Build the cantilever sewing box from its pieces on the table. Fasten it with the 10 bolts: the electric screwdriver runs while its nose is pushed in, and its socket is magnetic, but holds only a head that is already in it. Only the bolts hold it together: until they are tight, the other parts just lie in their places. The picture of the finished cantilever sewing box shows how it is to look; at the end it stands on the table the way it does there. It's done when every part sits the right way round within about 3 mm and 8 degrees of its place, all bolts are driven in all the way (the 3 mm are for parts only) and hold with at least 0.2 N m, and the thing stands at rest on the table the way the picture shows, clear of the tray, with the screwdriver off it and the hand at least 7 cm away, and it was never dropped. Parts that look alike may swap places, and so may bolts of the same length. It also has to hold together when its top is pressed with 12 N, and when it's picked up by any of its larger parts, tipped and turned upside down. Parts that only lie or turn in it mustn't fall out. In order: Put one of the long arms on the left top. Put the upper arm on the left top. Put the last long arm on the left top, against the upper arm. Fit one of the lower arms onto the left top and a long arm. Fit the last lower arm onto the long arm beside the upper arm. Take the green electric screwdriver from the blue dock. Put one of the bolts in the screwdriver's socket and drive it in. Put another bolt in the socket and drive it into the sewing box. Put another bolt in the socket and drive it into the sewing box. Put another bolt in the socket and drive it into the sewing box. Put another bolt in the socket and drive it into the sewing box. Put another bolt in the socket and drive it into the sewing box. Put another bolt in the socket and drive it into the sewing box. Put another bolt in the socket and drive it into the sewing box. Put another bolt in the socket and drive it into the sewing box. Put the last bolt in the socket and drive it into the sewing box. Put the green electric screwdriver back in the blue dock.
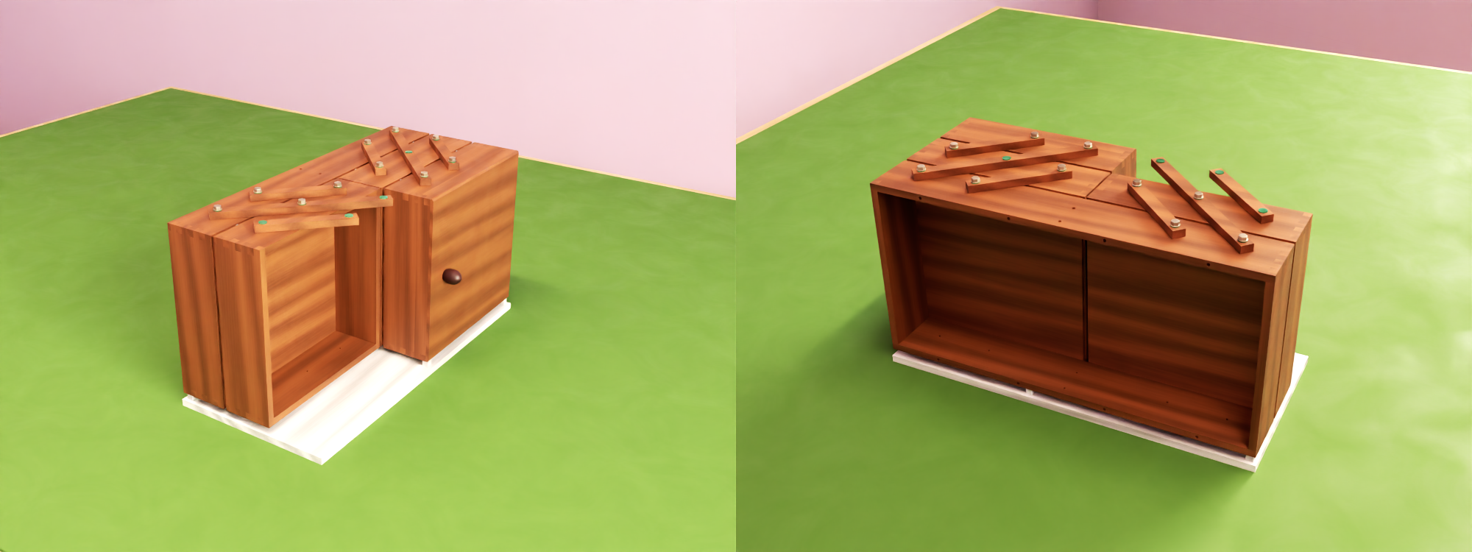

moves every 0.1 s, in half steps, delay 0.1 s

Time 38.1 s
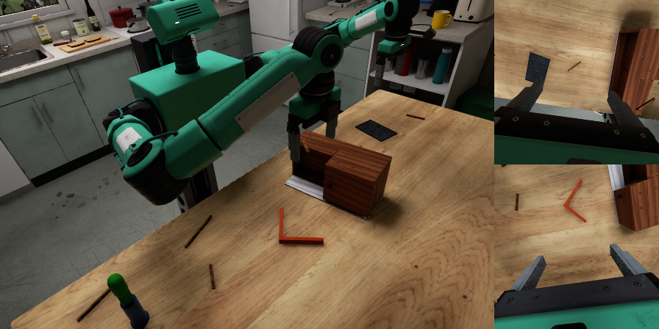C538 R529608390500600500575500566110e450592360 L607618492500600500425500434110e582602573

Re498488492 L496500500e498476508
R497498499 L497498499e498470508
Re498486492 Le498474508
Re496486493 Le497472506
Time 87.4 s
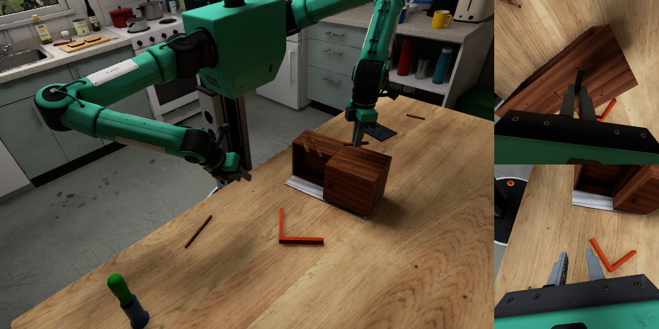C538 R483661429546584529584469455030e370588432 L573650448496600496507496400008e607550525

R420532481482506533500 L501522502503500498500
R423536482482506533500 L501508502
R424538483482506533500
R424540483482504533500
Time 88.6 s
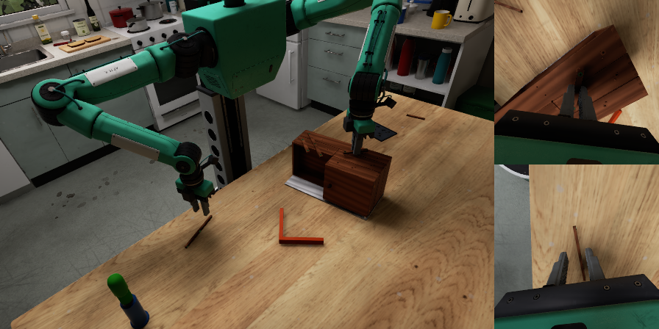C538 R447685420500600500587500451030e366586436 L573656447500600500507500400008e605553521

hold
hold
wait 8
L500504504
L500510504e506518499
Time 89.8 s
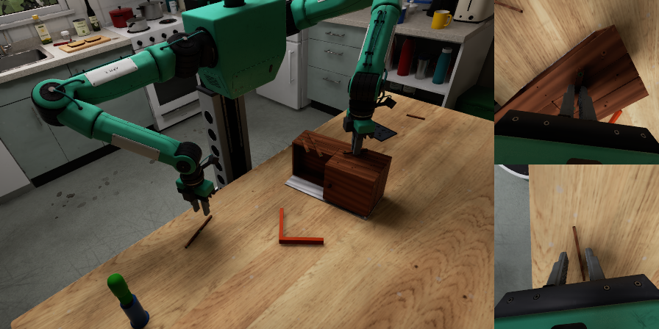C538 R447685420500600500587500451030e366586435 L573656447500600500507500400008e605553521

L502512503e512526500
L504510502
hold
L500504504e504514500
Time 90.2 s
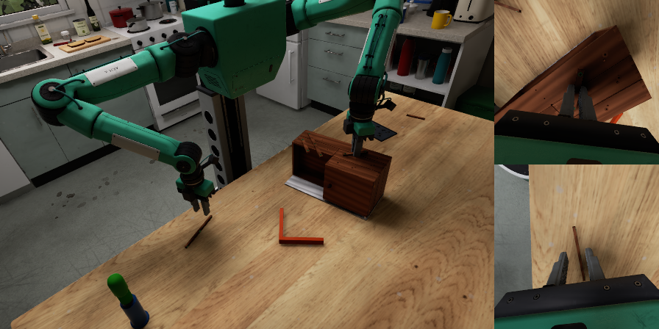C538 R448685420500600500587500451030e366586435 L573658448500600500507500400008e606556521

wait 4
L500506504
hold
L499506507
hold
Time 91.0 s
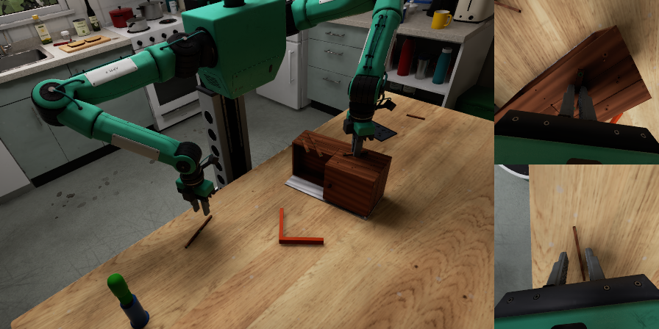C538 R447685420500600500587500451030e366587435 L573658448500600499507500400008e607557522

L499506510
hold
hold
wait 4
L500502504500500500514
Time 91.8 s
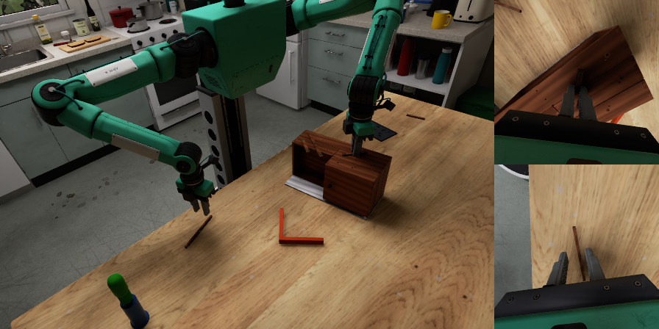C538 R447685420500600500587500451030e366587435 L573659448500600500507500400008e607557522

L500502504500500500513
hold
L500502504
hold
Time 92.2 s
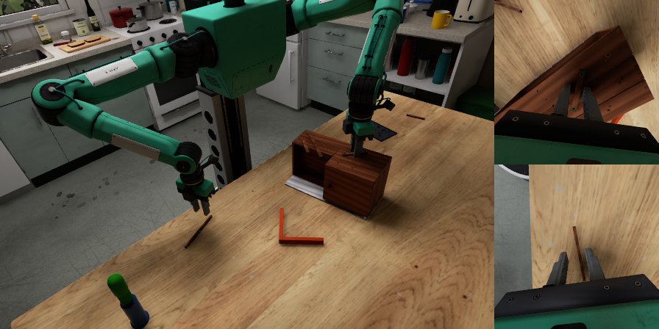C538 R447685420500600500587500451030e366587436 L573659448500600500507500400021e607557522

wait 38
R499498503500500500496
R501506502
R501516502
R500530500
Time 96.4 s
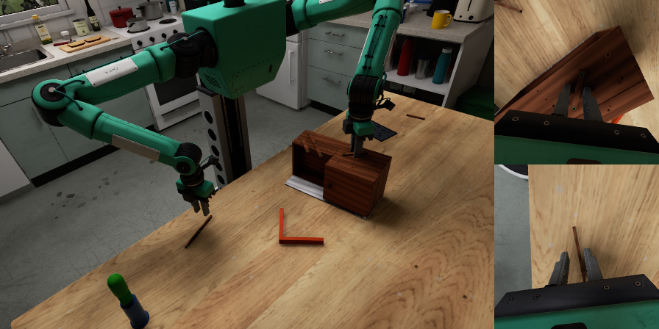C538 R448686420500600500587500451026e366587435 L573659448500600500507500400021e607557522

R500542500
R500546500
R500542500
R500530500
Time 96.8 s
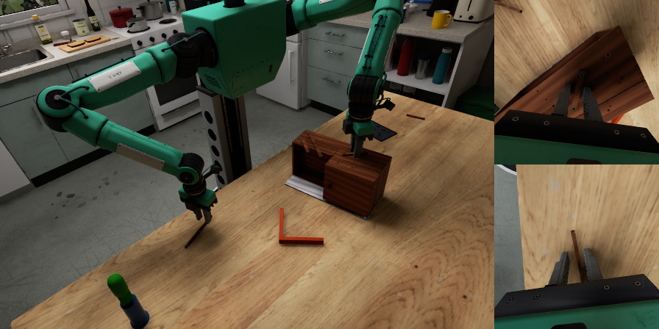C538 R448695420500600500587500451026e369590432 L573659448500600500507500400021e607557522

R502518503
R502508503
hold
hold
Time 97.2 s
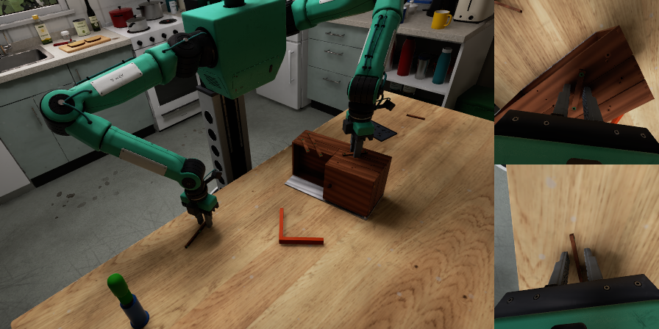C538 R448699420500600500587500451026e371592431 L573659448500600500507500400021e607557522

R499498503500500500474
hold
hold
hold
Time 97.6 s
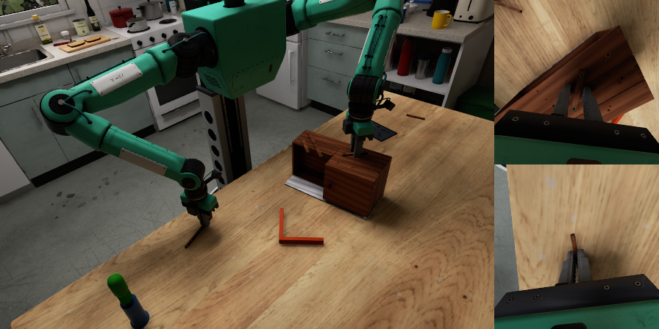C538 R448699420500600500587500451005e371592431 L573659448500600500507500400021e607557522

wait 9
R501492502 L499496503
R502482503 L499488503500500500505
R509462504499496498500 L500470504494502501500
R521444504500492496500 L498452505488508502500
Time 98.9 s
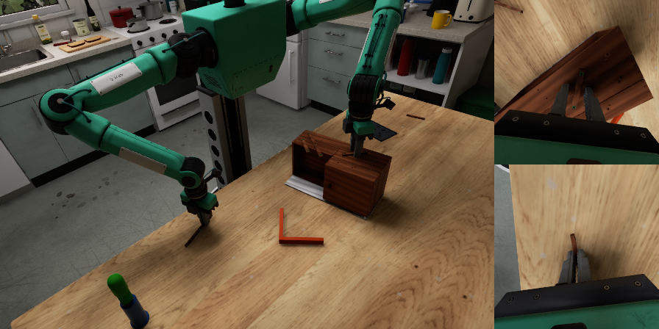C538 R448697420500600500588500452005e371591431 L573657448500600500507500400026e607557522

R543436510503484489500 L499444507481514504500e519472538
R563438517506476485500 L500448509478518506500
R580444519506472483500 L499454510473522506500
R586452522505470481500 L497460511473522506500
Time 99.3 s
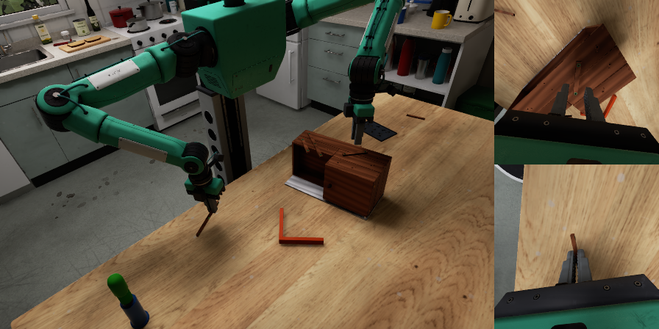C538 R458684422509600503593493464005e370589432 L573646450496599485496485401026e612551531

R589456523505470481500e535510469 L498462513473522506500
R587458524505470481500 L496462514473522506500
R585456525504470479500 L498460513473520506500
R582456527506470478500e540510468 L498462513473520506500
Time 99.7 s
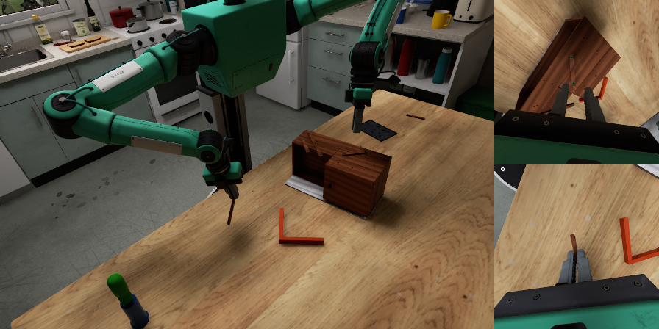C538 R477675427521597511597481485005e377591426 L572638452488594467481465408026e619549543

R579454526507470480500 L498460513473522506500e525514560
R583450524505468481500 L496460514473522506500
R583450524505468481500 L495458512473520506500
R581452525507470480500 L495464512474520508500
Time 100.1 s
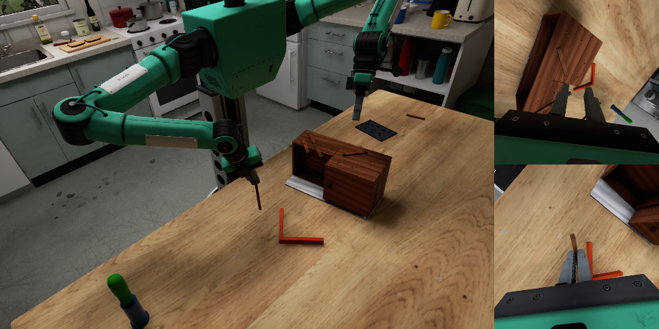C538 R495665432531593521594467506005e386593419 L572630454478585452469447421026e624551556

R583450524507470480500 L496468509478518506500
R581450525505470481500 L496478509486512503500
R582450527504470479500 L496486505492506502500
R580450528504470479500
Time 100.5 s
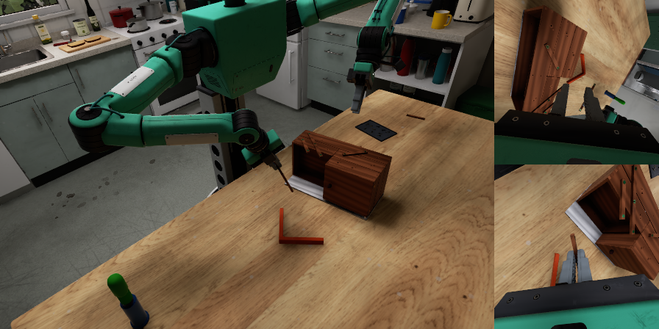C538 R513654437538587533585453525005e398595412 L571624455470577444463436432026e628556565

R580450528507470480500
R582450527507470480500e578506476 L499498503
R581452525505470481500
R578452527504470479500
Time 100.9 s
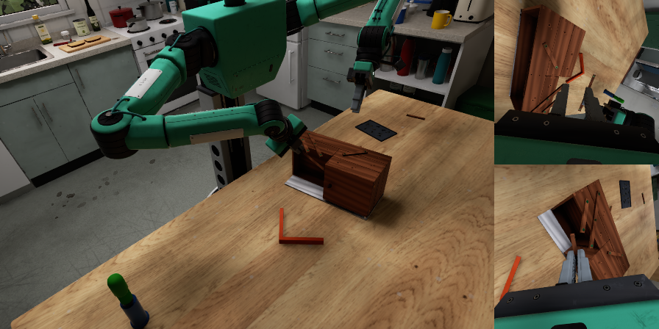C538 R530644442541579546569440540005e413597407 L571624455469576443463436433026e629556566

R577452530504470479500
R578452527505470481500
R577454526505470481500
R578456525507470480500e590510497
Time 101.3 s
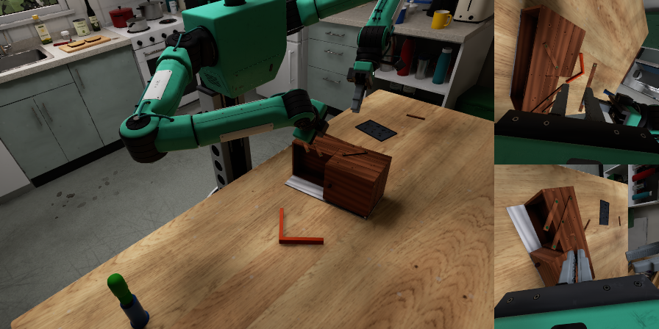C538 R547634447540571558549430552005e431599404 L571624455469577444463436433026e629556566

R570466530506474483500
R556484535502482487500
R538498534502490492500
R517506525
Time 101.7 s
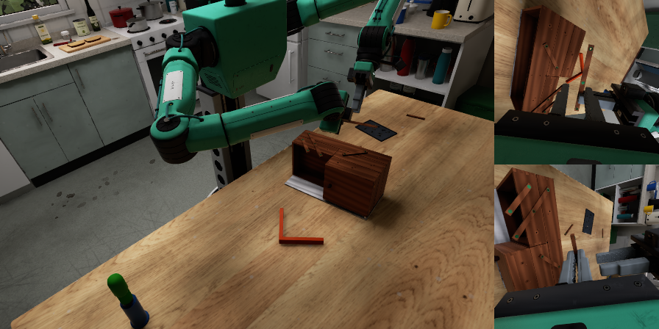C538 R561629454536565567532424557005e448602404 L571624455469577444463436433026e629556566

R502508512
R498504505
hold
hold
hold
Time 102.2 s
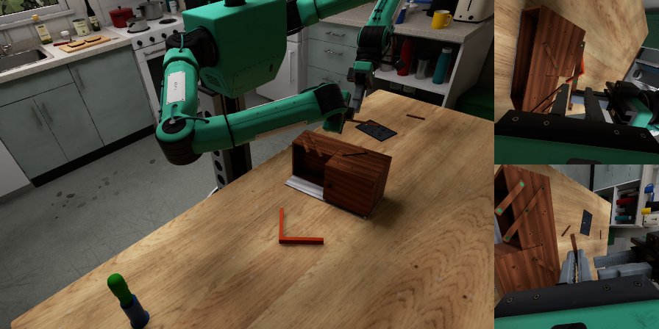C538 R563630456537564568531423556005e451603405 L571624455469576444463436433026e629556566

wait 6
L498500501
L498506497
L498514492
L498522488502500499500
L496526484
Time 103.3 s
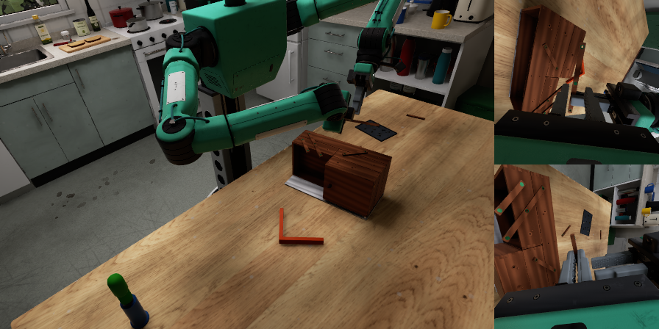C538 R563630456536564567531423556005e451603405 L571625454469577444463436433026e629557565

L494518485
L493510492
L496504498
hold
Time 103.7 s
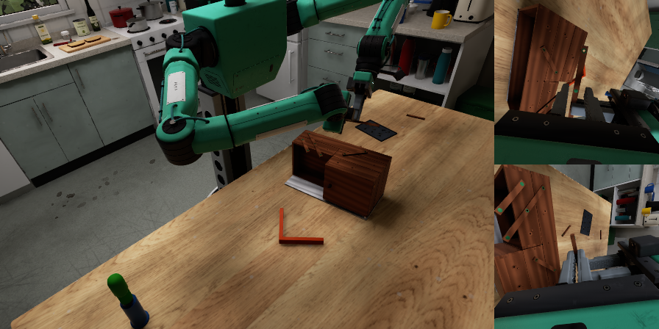C538 R563630456536564568531423556005e451603405 L570630451469577444463436432026e628558560

hold
L499498503500500500474
hold
hold
L498498501
